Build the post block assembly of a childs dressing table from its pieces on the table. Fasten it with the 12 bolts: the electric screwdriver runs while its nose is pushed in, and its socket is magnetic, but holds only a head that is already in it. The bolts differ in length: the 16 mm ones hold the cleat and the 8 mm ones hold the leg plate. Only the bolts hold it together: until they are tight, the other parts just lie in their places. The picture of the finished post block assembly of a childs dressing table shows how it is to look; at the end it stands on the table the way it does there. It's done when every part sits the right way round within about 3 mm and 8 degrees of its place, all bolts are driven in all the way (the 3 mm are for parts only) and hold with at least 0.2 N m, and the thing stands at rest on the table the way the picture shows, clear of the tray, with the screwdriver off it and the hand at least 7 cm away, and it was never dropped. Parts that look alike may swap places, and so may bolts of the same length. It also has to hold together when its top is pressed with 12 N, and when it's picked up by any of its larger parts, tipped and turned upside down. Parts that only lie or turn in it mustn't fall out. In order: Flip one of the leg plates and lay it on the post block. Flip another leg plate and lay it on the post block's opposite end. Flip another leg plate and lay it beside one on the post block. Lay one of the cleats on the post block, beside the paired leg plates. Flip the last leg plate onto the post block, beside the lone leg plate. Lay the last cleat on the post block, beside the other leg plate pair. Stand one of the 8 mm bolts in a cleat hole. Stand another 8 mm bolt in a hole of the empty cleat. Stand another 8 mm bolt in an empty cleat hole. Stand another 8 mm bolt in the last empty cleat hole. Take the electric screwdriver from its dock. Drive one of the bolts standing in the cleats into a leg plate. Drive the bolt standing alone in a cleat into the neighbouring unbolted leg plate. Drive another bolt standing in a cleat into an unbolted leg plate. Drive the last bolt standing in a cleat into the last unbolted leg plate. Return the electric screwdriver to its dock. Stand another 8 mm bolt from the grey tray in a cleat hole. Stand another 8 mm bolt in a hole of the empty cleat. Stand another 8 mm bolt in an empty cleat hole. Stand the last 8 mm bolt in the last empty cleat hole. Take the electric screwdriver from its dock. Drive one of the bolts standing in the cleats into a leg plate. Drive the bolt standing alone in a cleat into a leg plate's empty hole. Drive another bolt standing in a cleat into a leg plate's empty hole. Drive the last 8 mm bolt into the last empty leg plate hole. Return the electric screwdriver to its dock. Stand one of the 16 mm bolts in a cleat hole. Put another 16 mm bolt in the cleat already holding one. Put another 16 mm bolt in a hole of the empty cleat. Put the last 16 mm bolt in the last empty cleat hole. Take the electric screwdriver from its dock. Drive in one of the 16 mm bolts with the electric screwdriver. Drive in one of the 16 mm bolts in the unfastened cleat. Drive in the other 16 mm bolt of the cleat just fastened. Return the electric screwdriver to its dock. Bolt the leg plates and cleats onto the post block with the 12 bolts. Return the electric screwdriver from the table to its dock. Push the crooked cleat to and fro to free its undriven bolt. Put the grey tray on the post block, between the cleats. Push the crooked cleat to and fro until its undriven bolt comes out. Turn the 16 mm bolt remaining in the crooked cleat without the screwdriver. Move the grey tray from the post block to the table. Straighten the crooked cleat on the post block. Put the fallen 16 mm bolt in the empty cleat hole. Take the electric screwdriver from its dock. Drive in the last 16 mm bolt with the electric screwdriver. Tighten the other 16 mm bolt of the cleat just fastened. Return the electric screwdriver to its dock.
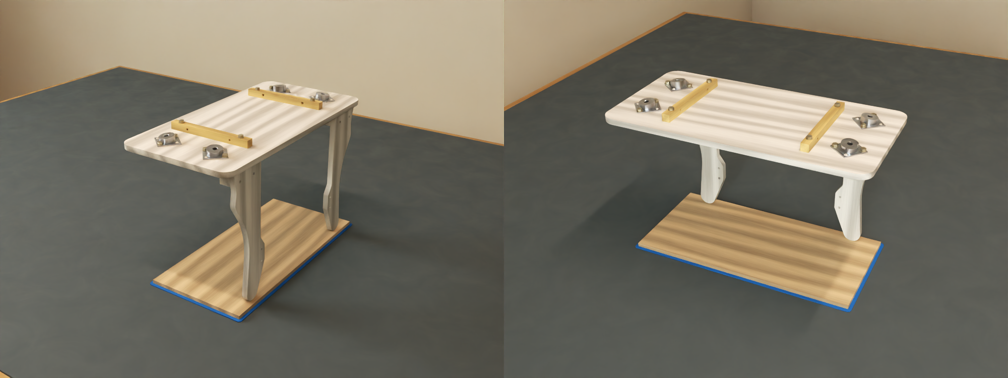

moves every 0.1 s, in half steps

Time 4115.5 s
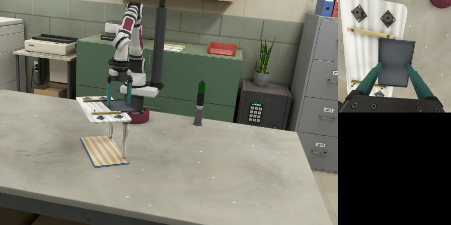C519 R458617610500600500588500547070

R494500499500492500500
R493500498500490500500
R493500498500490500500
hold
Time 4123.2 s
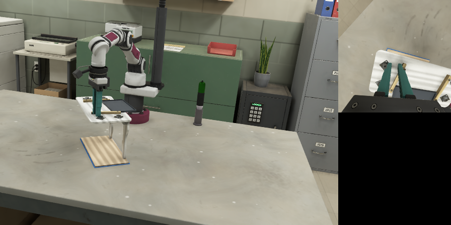C519 R442617576499600501443499582017

hold
hold
hold
hold
hold
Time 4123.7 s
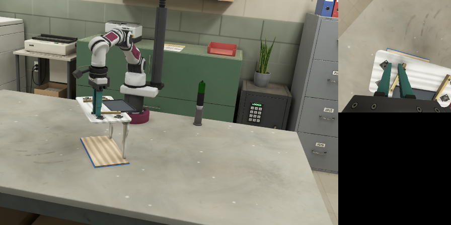C519 R442617576499600501443499582017

hold
hold
hold
hold
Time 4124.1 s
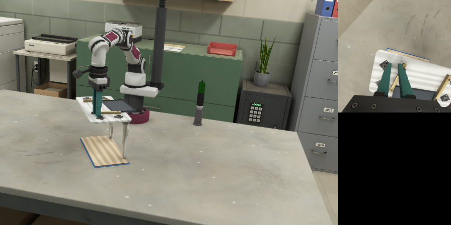C519 R442617576499600501444499583018

hold
hold
hold
hold
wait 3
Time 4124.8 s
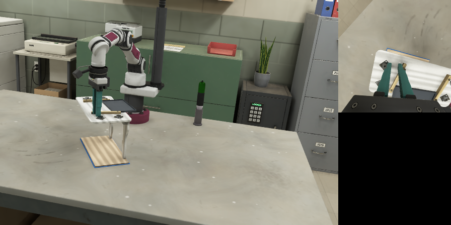C519 R442617576499600501444499583018

hold
hold
hold
hold
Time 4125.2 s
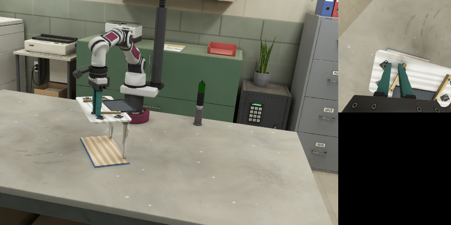C519 R442617576499600501444499583018

hold
hold
hold
hold
